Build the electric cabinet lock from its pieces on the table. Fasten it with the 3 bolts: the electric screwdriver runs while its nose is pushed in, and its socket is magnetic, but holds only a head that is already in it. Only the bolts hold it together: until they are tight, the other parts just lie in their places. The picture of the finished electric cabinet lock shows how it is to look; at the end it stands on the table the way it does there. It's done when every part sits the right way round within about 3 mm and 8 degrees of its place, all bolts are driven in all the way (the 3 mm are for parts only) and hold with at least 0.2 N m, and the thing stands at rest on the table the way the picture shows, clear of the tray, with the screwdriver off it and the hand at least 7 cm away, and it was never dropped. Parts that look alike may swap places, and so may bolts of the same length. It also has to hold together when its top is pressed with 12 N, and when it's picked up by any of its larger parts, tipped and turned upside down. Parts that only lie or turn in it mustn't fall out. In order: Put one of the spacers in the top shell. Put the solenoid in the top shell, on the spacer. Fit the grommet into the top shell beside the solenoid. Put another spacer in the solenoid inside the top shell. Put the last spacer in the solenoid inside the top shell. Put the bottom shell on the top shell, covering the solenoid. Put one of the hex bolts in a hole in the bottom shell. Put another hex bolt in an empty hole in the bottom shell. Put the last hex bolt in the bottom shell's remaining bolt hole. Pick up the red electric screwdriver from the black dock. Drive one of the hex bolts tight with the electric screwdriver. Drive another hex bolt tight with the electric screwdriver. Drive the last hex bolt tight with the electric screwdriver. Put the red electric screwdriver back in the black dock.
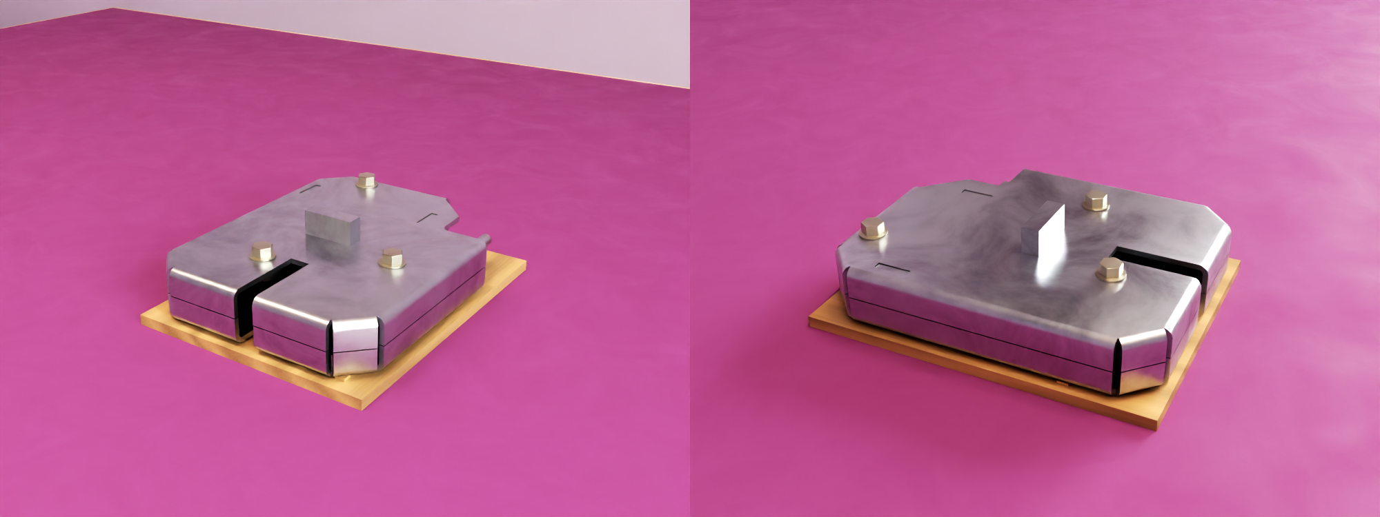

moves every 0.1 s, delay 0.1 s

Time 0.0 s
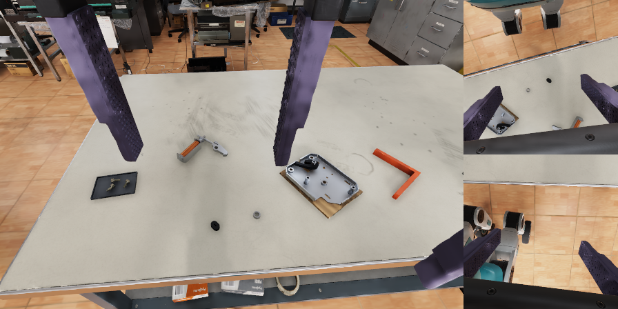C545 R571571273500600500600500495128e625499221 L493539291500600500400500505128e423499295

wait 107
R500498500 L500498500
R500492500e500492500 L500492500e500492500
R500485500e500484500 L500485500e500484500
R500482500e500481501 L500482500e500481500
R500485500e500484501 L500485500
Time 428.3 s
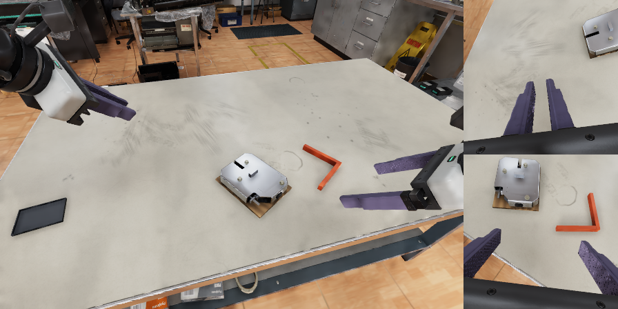C545 R569597326462579549579500562128e630567231 L446568353525575562565534432019e371538269

R509500494500503500500e500504490 L512500504500503500500 B500500436
R509500494500502500500e498508492 L511500504500502500500 B500500432
R508500494500502500500e496510493 L510499503501502500500 B500500429
R507501495e495511495 L508499502 B500500426
R506501496499501499500e494511497 L507500502500501500500e503497504 B500500422
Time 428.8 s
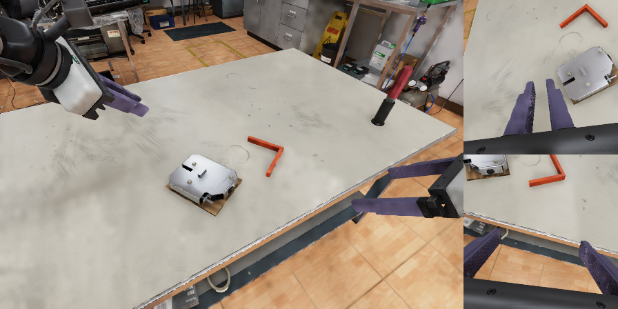C545 R574597323464578550581500559128e629570230 L451567354528574561562534430019e372538269

R505500497499502500500e494511498 L507500503500501500500 B500500420
R504500497e495510498 L506500502500501500500 B500500419
R503501497500501499500 L504500501500501500500 B500500419
R501501498e496506500 B500500419
R499502499 B500500419
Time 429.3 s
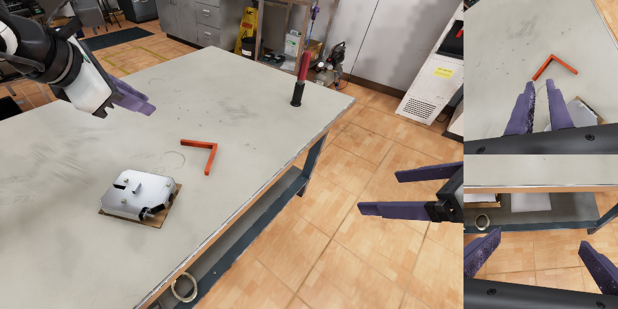C545 R576597321465579551582500557128e626576229 L454567356529575560561534428019e373538271

R499501500 B500500420
R500499501e499502503 L499500499 B500500422
R499498502500499500500 L497500499 B500500425
R497499503 L496500498 B500500427
R496500503500499500500 L495500498500499500500 B500500431
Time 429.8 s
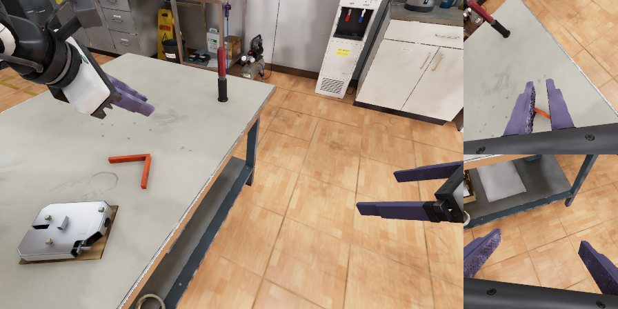C545 R575597322465579551582500557128e625578226 L453567355529575560561534428019e374538274

R495500503500499500500 L494500498500498500500 B500500435
R493500504500498500500e503495507 L492500497500498500500 B500500439
R493500505 L490500497500498500500 B500500444
R492500506500498500500e503494509 L489500497501498500500 B500500450
R491500506500497500500 L488500496500498500500 B500500456
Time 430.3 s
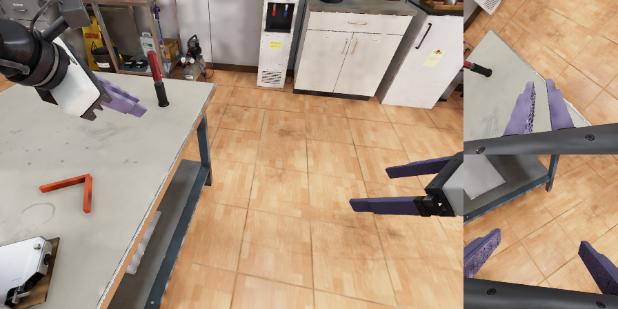C545 R571597325463579549580500560128e626575230 L449567354526574561563535431019e372538271

R490500506e502494511 L487500495500497500500 B500500463
R489500507500498500500 L487500495500497500500 B500500469
R489499507500497500500e500495512 L486500495500497500500 B500500475
R489500507500497500500 L487500495500497500500 B500500482
R488500507500497500500e498499513 L486500494500497500500 B500500490
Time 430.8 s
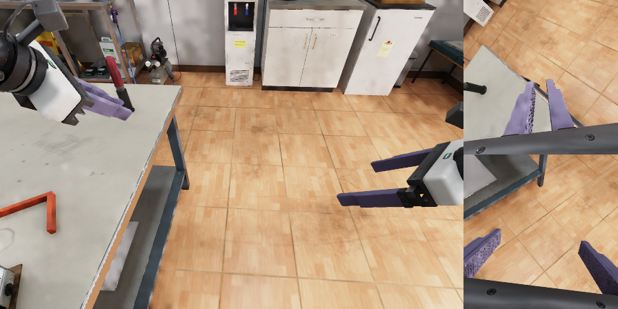C545 R566597328461579547577500564128e626574236 L441567351523574563567535435019e369538265

R487500507500497500500 L485500493500497500500
R489499506500497500500 L486500494500497500500 B504500500
R491500504e497500508 L490500496 B510500500
R495501504500499500500 L495501499 B516500500
B523500500
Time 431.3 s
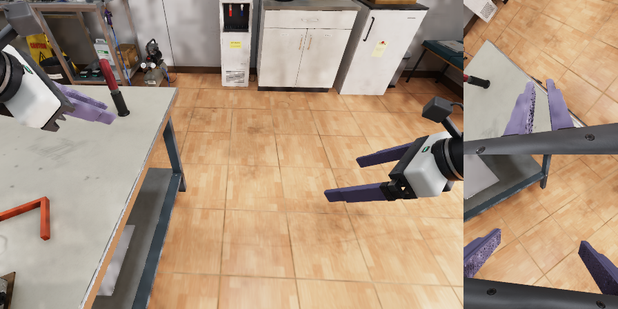C545 R560597331459579546574500567128e625574242 L435567348520574564570535437019e366538259

L499501500 B529500500
R500501501 B535500500
B540500500
B545500499
B550500499
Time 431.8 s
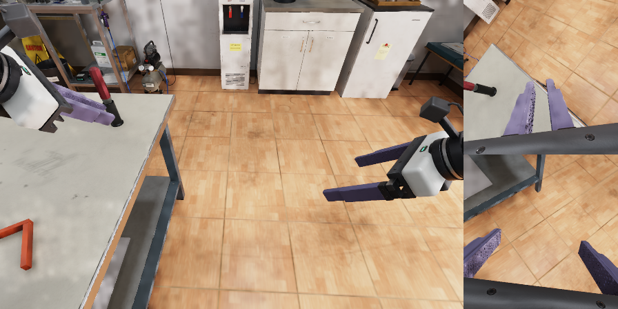C545 R560597331459579546574500567128e625574240 L435568348520574564570535437019e366538257

B554500500
B558500500
B561500500
B564500500
B567500500
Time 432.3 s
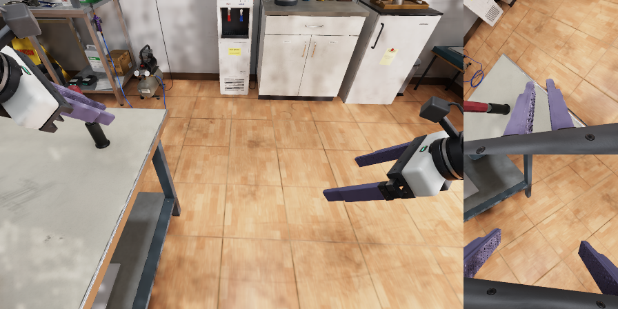C545 R560597331459579545574500567128e624574239 L435568348520574564570535437019e366538256

B569500500
B570500500
B571500500
B571500500
B571500500
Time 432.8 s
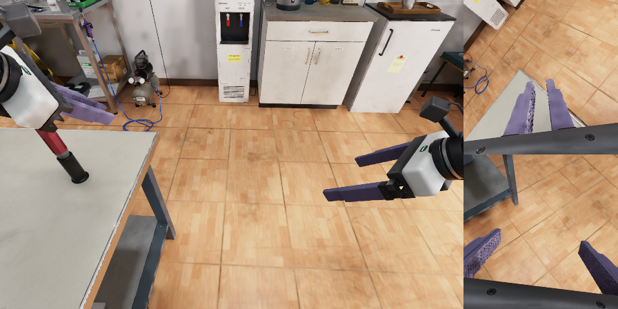C545 R560597331459579545574500567128e624574238 L435568348520574564570535437019e366538255

B569500500
B568500500
B566500500
B563500500
B559500500
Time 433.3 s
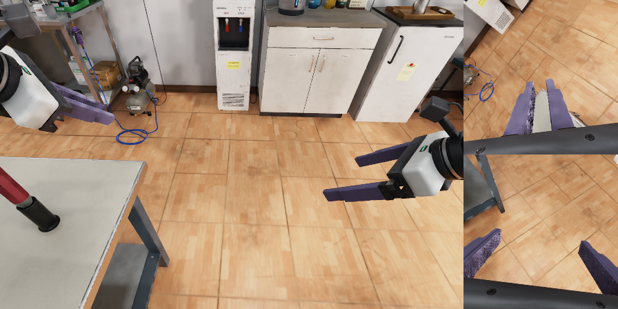C545 R560597331459579545574500567128e624574239 L435568348520575563570534437019e366538255

B555500500
B552500500
B547500500
B542500500
B537500500
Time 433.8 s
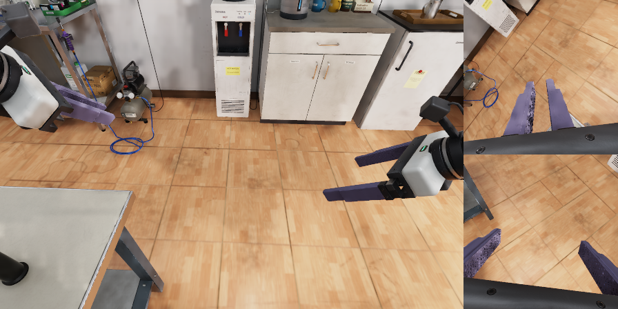C545 R560597331459579545574500567128e625574242 L435568348520575563570534437019e366538259

B531500500
B525500500
B519500500
B512500500
B506500500
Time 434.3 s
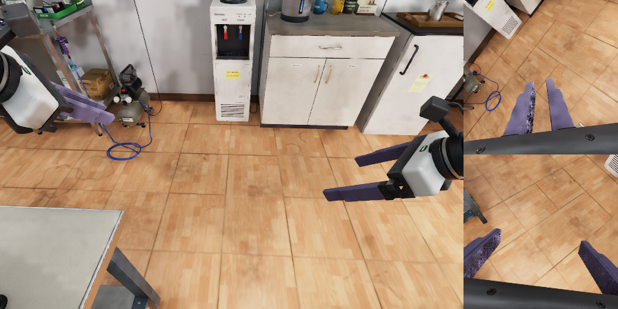C545 R560597331459579545574500567128e625574241 L435568348520575563570534437019e366538258

R499499499 L500499498500499500500 B502500502
R497499501500499500500 L497499497 B500500509
R492500504500498500500 L491500496500498500500 B500500518
R487500506500497500500 L485501494500497499500 B500500527
R485500508500496500500 L483501492500496499500 B500500535
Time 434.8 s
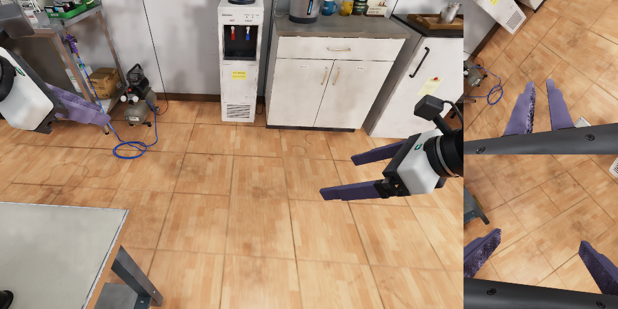C545 R557597333457579544572500570128e623576246 L431568346519575564572534439019e365538256

R484500507500496500500 L483500491500496500500 B500500543
R485500506500497500500 L484499491500497500500 B500500551
R486499506500497500500 L485500491500497500500 B500500557
R487499506500497500500 L486500492500497500500 B500500563
R488500505500497500500 L488500493500497500500 B500500568
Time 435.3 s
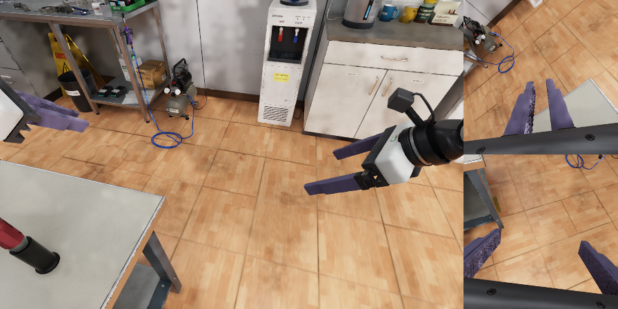C545 R550597336455579541567500574128e620578250 L423568342515574565576534444019e363537251

R489500504501497500500 L489500493500497500500 B500500572
R491500503 L491500494 B500500575
R493499503500499500500 L493500495500498500500 B500500578
R495500502500499500500 L494500496 B500500579
R496500501500499500500 L496500498 B500500579
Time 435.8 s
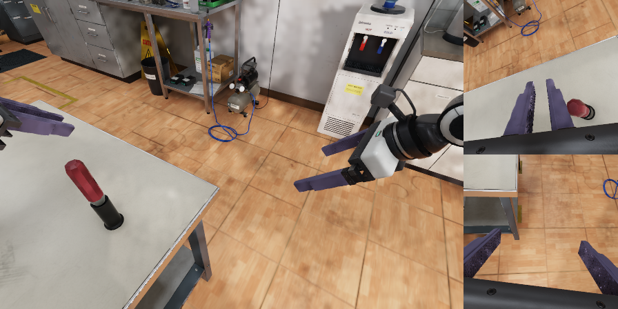C545 R544597339453579539564500577128e616579254 L418568339512574566578534448019e362537246

L499500499 B500500578
B500500577
R502500500 L502500501 B500500574
R504500499501501500500 L504500502 B500500570
R507500498500502500500 L506500504499501501500 B500500565
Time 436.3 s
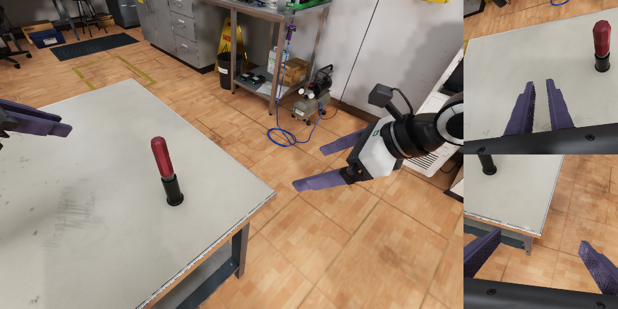C545 R544597339453579539564500577128e616579255 L418568339512574566578534448019e362537244

R508500497500502500500 L508500505500502501500 B500500560
R509500496500502500500 L509500506500502500500 B500500554
R511500495500502500500 L511500506500502500500 B500500547
R512500495500503501500 L512500507500503500500 B500500540
R513500494500503501500 L514500509500503500500 B500500532
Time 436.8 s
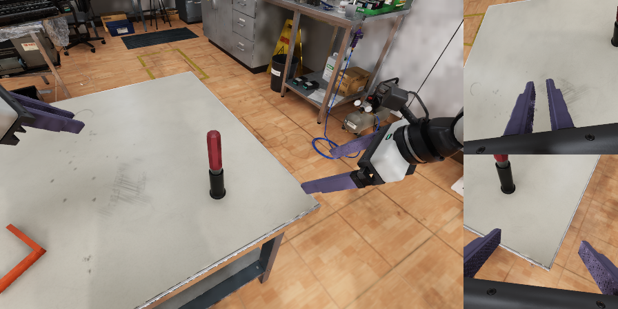C545 R549597337455579541567500574128e618578253 L423568342514574565576534445019e363537248

R514500494500503500500 L516500509500503500500 B500500523
R516501493500504500500 L517500509500504500500 B500500514
R517500492500504500500 L518500509500504500500
R515500493500503500500 L517500508500504500500
R511500494500503500500 L513500506500503500500
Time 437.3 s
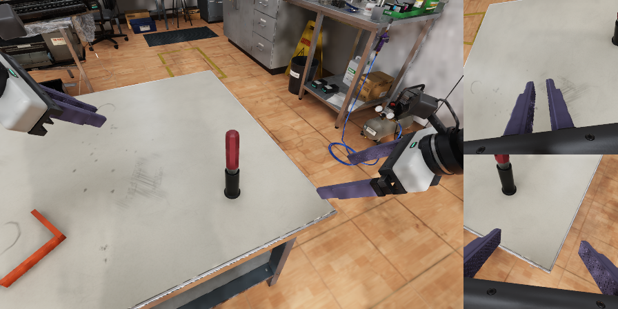C545 R558597332457579544572500569128e624575244 L433568347519574564571534439019e365538257

R506500497 L507500504
R503500499
hold
L500500500
hold
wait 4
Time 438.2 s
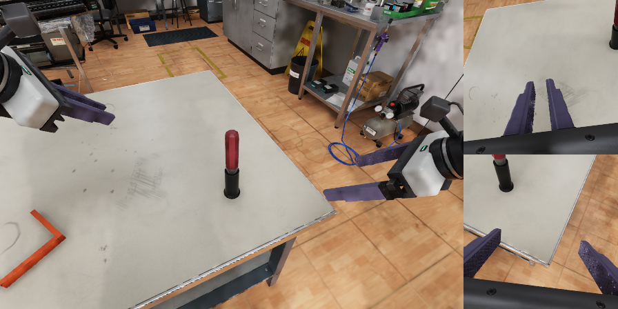C545 R560597331458579545573500568128e625574242 L435568348520574564570534438019e366538259

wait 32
R500500500500500500471 L500500500500500500507
R503497501 L504500500499500500500
R506494502501501499460 L508500501497500501515
R511489503502502498460 L515501501495500502500
R515484504503503497460 L523501501493499502507
R522478506503504496460 L531502502490499503500
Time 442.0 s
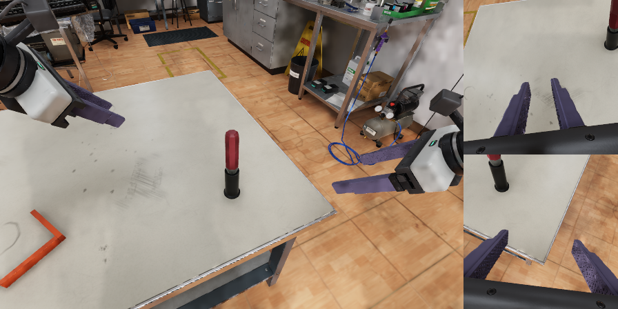C545 R565593333462579548575496566087e627571242 L442568348518579558570531436041e371538269

R528474508504505496460 L538503502488499503505
R532471509505506495460 L543503502487499504500
R535470510505506494500 L544504502486500504500
R535470510505506494500 L545505501485500504500
R533472508505506494500 L546506501486499504500
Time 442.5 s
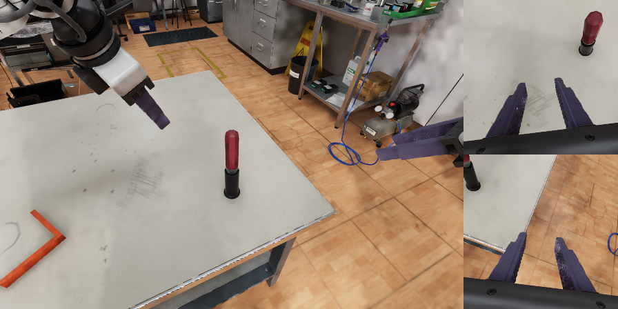C545 R583577337476577559581483556047e630562241 L465570349511593535569518430046e395534294

R529476507505505495500 L546507501486499504500
R524481506504504496500 L546507501486499504500
R517487504503503497500 L544508501487499504500
R511492503502502498500 L540508501489499504500
R506496502 L533507500491500503500
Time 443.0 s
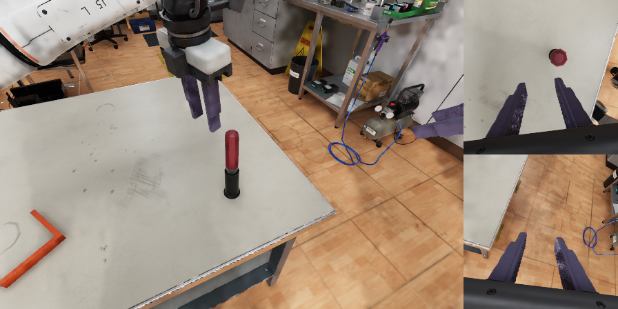C545 R594567340485575565583474549047e632557239 L489574350502600509570505428046e427529306

L526506501492500502500
L517505501495499501500
L510504501498499500500
L505502501499500500500
hold
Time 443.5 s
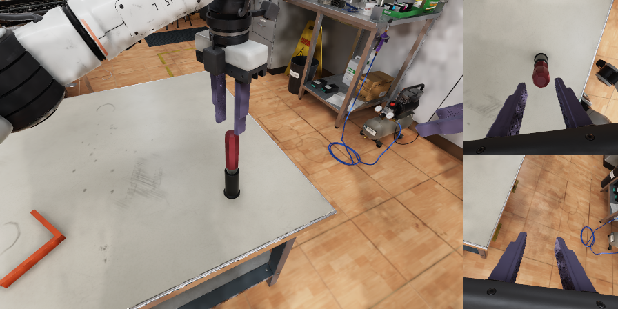C545 R595567340485574565583473549047e632557239 L498576350500600500570500428046e440529307

hold
hold
hold
R500500500500501500500
hold
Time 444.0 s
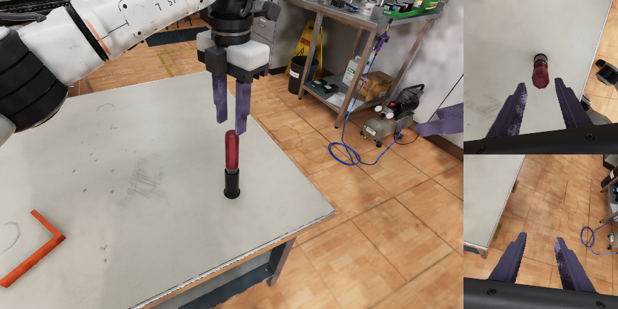C545 R595567340486574565583473548047e632557239 L498576350500600500570500428046e440529307

hold
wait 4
L500502500
L500505500
L500511500
L501518500500499500500
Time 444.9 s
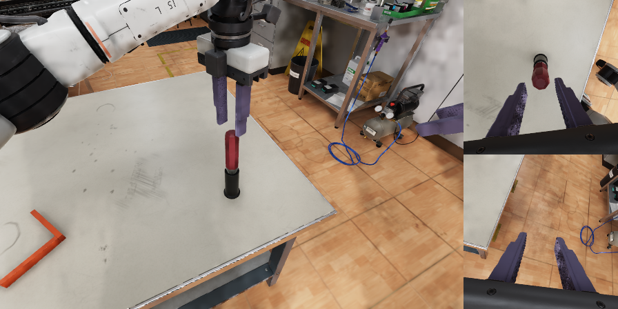C545 R595567340486574565583473548047e632557239 L498578350500600500570500428046e440529307

L501525500
L501530500
L501532500500499500500
L501533500
L500531500500499500500
